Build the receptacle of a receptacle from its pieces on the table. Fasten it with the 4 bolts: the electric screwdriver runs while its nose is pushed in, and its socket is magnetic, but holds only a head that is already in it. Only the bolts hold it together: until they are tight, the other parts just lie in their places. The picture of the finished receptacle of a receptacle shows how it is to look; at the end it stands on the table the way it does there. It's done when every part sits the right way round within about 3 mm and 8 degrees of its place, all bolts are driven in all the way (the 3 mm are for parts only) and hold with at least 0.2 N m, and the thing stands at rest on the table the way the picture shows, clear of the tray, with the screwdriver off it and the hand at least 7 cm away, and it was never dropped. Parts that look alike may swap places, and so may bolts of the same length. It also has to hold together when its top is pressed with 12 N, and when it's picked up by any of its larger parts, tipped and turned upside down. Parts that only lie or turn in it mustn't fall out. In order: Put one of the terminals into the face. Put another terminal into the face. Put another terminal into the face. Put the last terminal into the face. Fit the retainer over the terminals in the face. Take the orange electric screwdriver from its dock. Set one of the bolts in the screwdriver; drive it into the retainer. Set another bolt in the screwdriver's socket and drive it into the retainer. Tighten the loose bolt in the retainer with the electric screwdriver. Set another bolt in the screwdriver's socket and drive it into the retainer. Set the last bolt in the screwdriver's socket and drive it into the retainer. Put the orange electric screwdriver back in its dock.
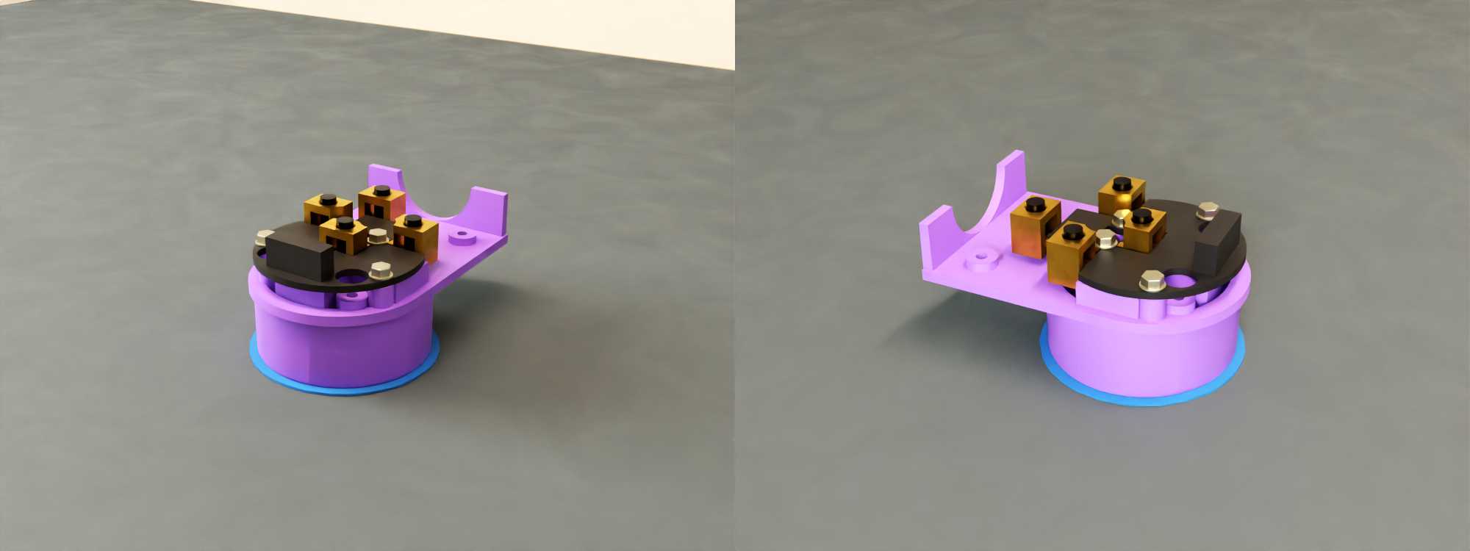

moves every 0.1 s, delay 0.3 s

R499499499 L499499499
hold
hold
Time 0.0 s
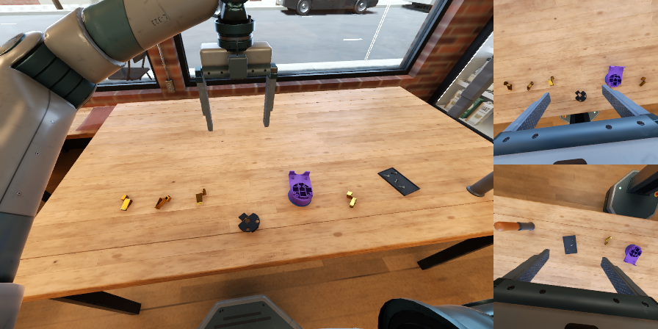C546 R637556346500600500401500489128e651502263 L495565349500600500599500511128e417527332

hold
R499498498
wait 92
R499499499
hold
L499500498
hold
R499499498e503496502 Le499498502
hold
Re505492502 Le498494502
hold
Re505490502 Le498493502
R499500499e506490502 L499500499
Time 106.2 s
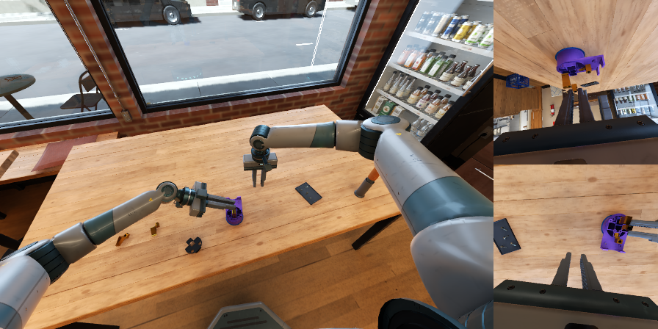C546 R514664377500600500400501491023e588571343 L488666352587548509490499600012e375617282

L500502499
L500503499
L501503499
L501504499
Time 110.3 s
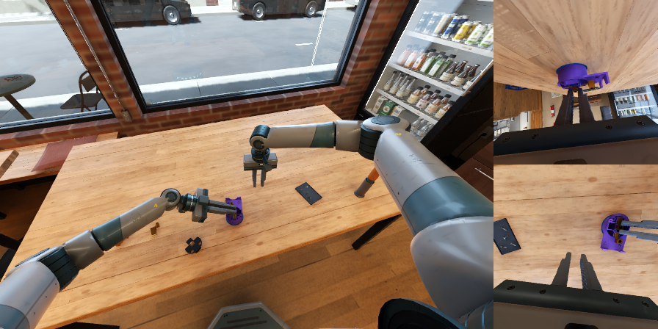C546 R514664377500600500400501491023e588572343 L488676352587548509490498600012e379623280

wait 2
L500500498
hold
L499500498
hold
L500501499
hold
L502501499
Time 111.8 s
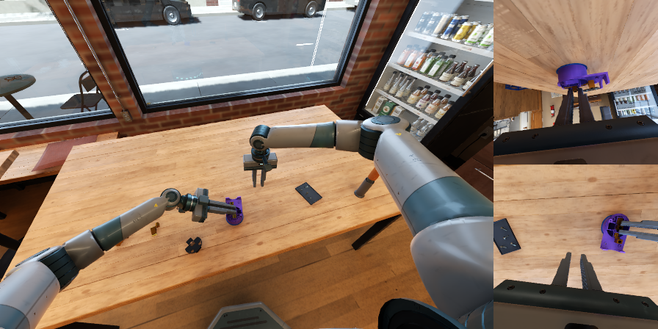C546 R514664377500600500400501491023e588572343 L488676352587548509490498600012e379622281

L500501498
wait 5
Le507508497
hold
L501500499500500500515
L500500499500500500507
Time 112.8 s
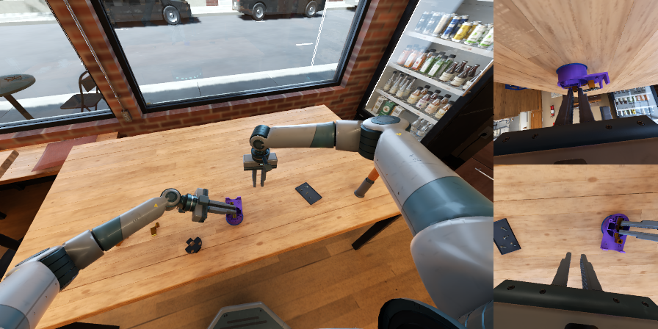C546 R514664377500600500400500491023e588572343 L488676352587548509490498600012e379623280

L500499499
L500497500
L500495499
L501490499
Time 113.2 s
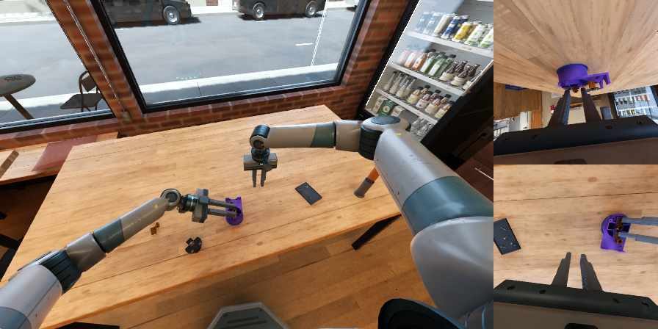C546 R514664377500600500400500491023e588572343 L488677352587548509490498600018e380625279

L501483499
L500473499
L500466498
L500464498
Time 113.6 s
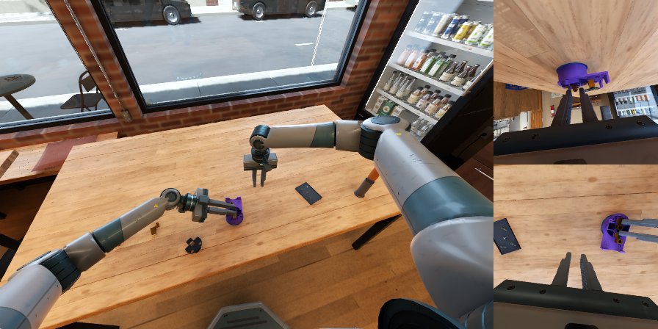C546 R514664377500600500400501491023e588571343 L488675352587548509490498600019e379624279

L500469498
L501479498
hold
hold
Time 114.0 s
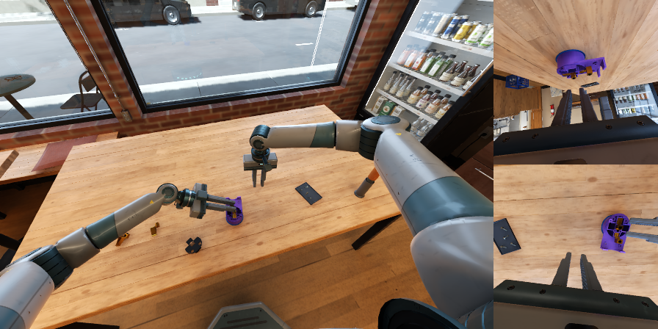C546 R514664377500600500400501491023e588572343 L488666352587548509490498600019e376620280

hold
hold
hold
hold
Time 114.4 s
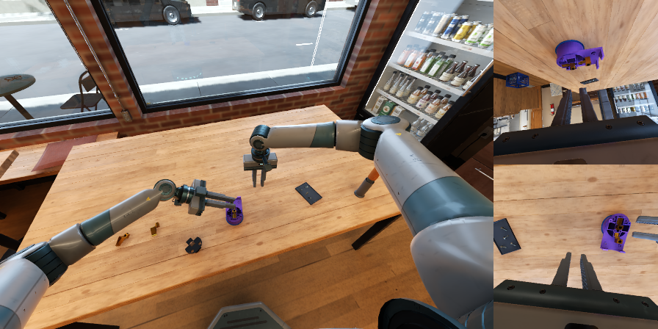C546 R514664377500600500400501491023e588571343 L488661352587548509490498600019e374618281

hold
hold
hold
L500499499
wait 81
L498500499500501501500
L493501499502503503500
L484504499504506507505
L471509498508511512500
L458513498511516517500
L447516498514521521500
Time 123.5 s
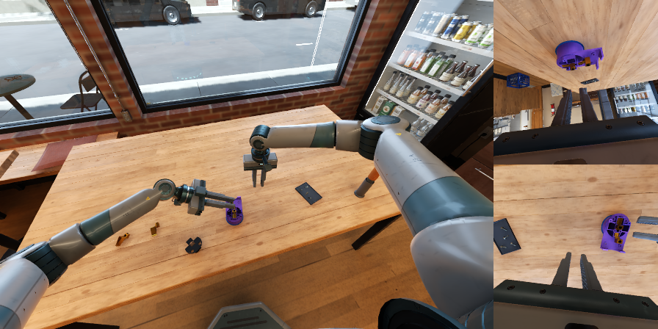C546 R514664377500600500400501491023e588572343 L487661352587549509491498600019e374617281

L439518497514525523500
L435519497513527524500
L434519497512529523500
L434519497511531523500
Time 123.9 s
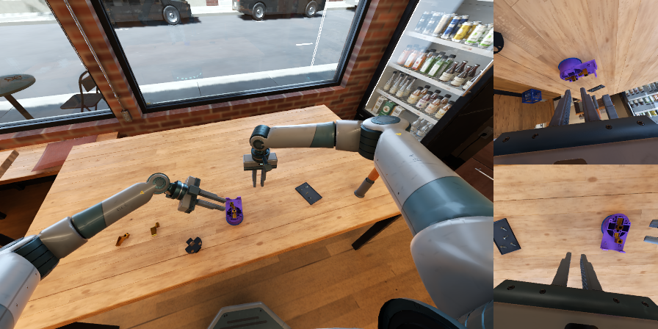C546 R514664377500600500400501491023e588572343 L476665352579561502508487599024e370612284

L434520496509532522505
L435520495507533521500
L436521495506533520500
L437520497504534520500
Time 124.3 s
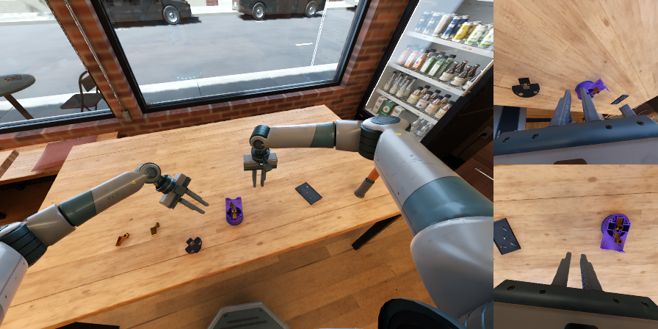C546 R514664377501600500400501491023e588571343 L454672351560580491542478588024e367603288

L440518498503533518500
L448515499501529516500
L458512498500523513500
L473508499500515509500
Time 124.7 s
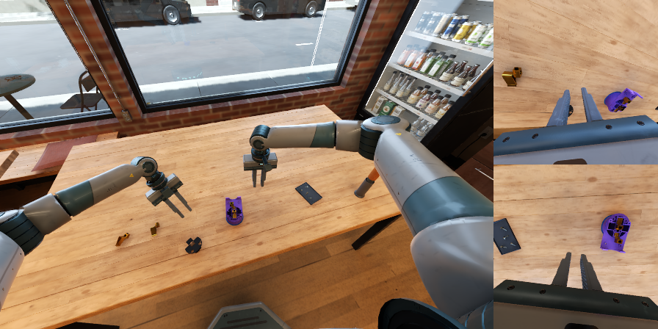C546 R514664377501600500400501491023e588571343 L433679350535592480575485565029e367597292

L486504498500509505500
L494501499
hold
hold
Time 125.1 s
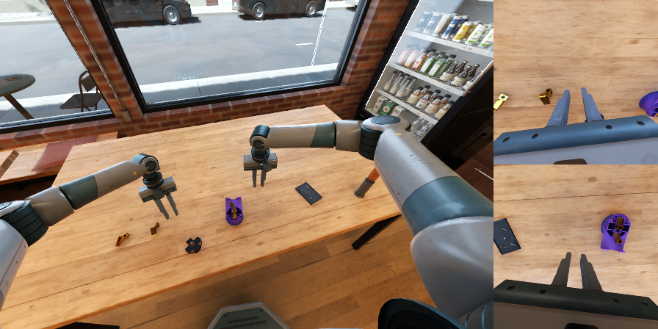C546 R514664377501600500400501491023e588571343 L418684350514596474591497541029e369595296

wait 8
L501499499
hold
hold
hold
hold
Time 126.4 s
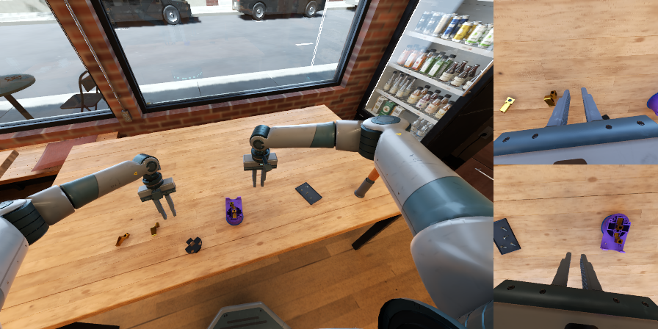C546 R514664377501600500400501491023e588571343 L416684350512596474593499537029e369594296

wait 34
L499498497501500501500
L495496493503500502500
L488494486506499503500
L480491477510499505500
L473489471513498506500
L469488467515498507500
L471491468514498506500
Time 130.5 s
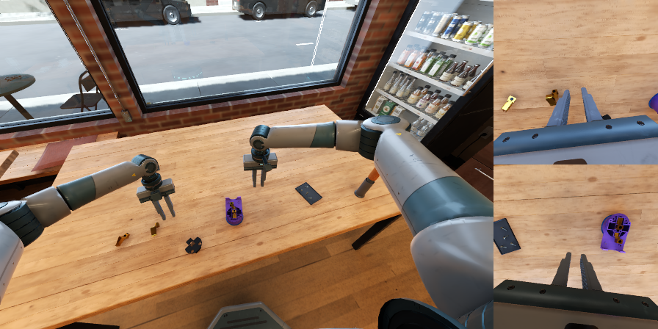C546 R514664377500600500400500491023e588571343 L415683349510597476593500537029e366594294

L477497474512499505500
L485506482508499503500
L492515490
L497520495
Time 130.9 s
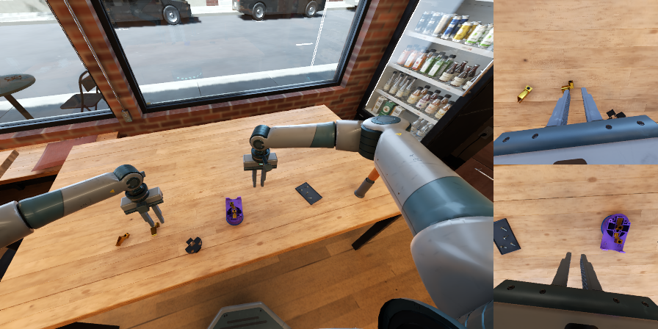C546 R514664377500600500400501491023e588571343 L406680340503600492592500539029e354589280

L500521498
L502518499
L501512500
L501507500e503502505
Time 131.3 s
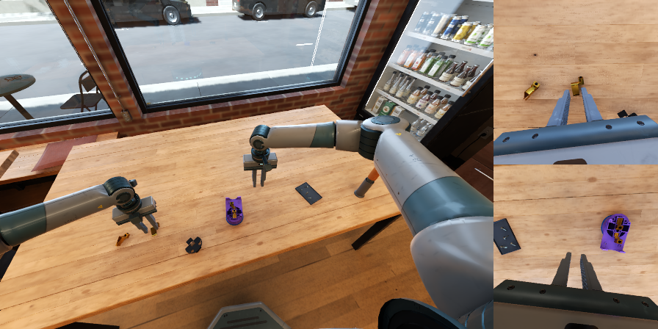C546 R514664377501600500400501491023e588572343 L401684335501600499592500540029e350589273

hold
hold
hold
hold
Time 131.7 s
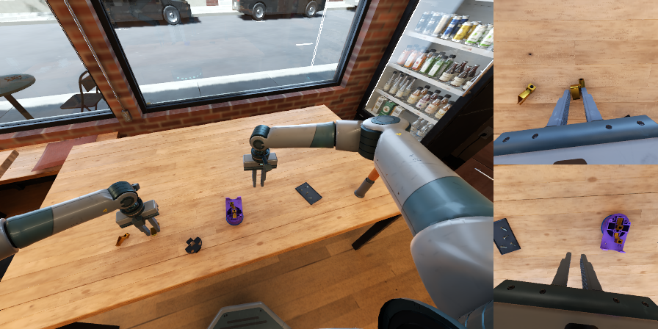C546 R514664377501600500400501491023e588572343 L401689335501600499592500540029e351591274

L501499499500500500471
hold
hold
hold
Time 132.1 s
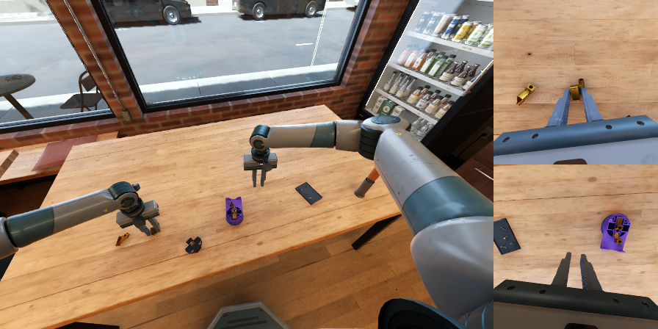C546 R514664377501600500400501491023e588571343 L402689335501600499592500540029e351591274

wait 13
R500498498501499500500 L501497499
R498497495502495500500 L501493500
R495494491505489500500 L500487500
R490492486508481500500 L500478499
R486489481511474499504 L503470499500499500500
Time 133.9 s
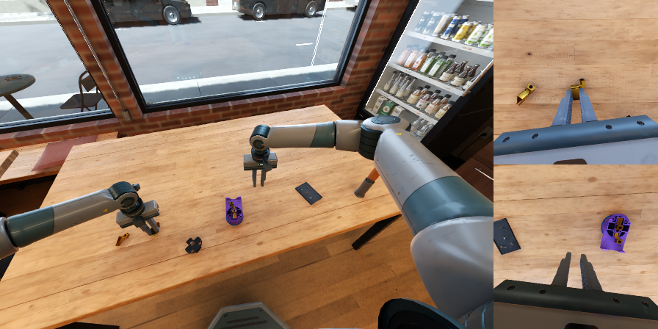C546 R514664377501600501400501491023e588571343 L402689335501600499592500540017e351591274

R482487477514468497500 L510466500499494499500
R480485474515465496500e490486505 L520465502497487497500
R479485473516463494500 L532468506494477495500
R478485473516463493500 L545471508490468493500
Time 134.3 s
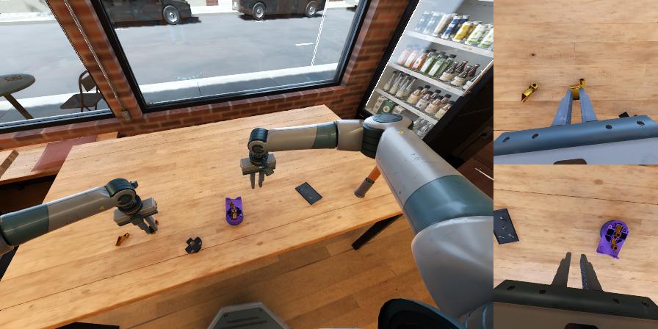C546 R511662373500600508403502474027e589570343 L401684335501600499591500540017e350588274

R479486473517463491500 L555474510487460492500
R479486473517464489503 L562475511485456492500
R480486473517465487500e463485508 L566476512483454493500
R479485473517465486500 L568476512482454494500
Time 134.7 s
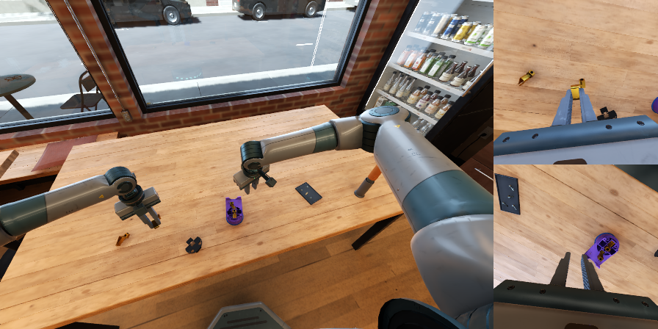C546 R504657366499597526422516439027e585566345 L410674337506600494581498559017e352587278

R479485473517466484497 L568477511480454496500
R479485472517467482500 L568478510478455497500
R478484472518468481500e436483503 L567477510477456498500
R479484472518469479500 L566477510475457499500
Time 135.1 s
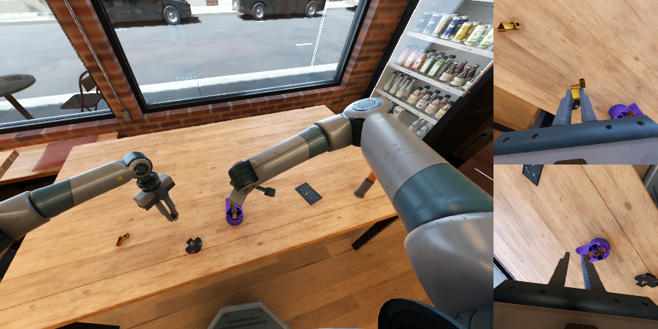C546 R497654357498590543455538419030e574562348 L430667341520596483542507590017e361591289

R479484472518470478500 L565476510474457501500
R480485473517471477500 L565477510472458502500
R481485475517474478505e428486487 L565477511470459503500
R484487478515478480500 L564477512470462504500e541507530
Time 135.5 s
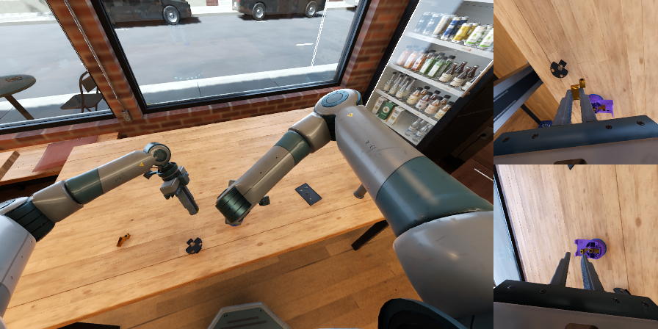C546 R489650348497580559496559419027e555558349 L452661344534590472495531595017e373595299

R488490482512484484497 L560478512470465505500
R492493488508489488500 L553481509473470505500
L541484507479477504500
L529489505486484502500
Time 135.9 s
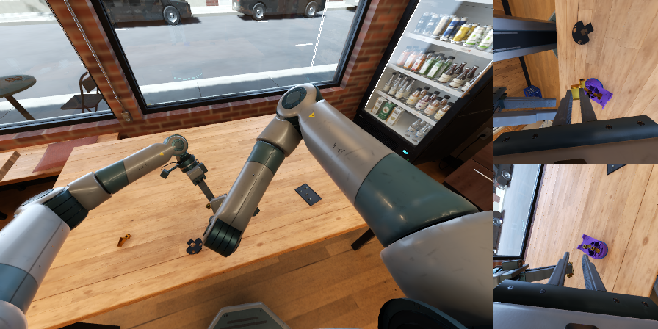C546 R483646340495569572535569437032e532554346 L473654347546580462454558567017e386598308

R501499498 L516494502
hold
L502499499499499500500
L501499499
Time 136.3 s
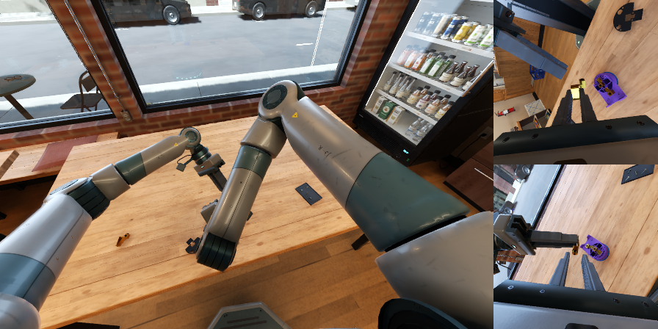C546 R480643338495564576548568445029e523551343 L488647350554572457436569534017e396597314

hold
hold
hold
hold
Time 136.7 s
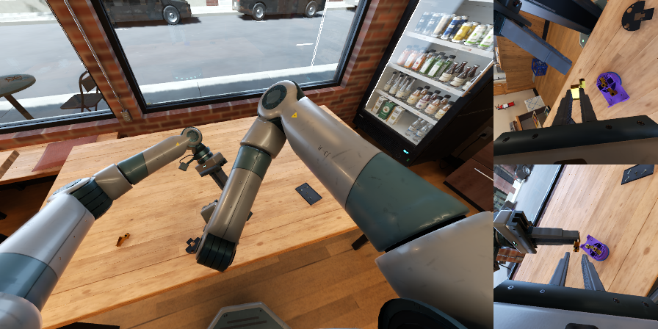C546 R480643338495564576548568445029e523551343 L489647351556571456435570530017e397598315

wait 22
R501500499
R500503503
R499507507501500499500
R498511513
R497514517e503502501
R498514517
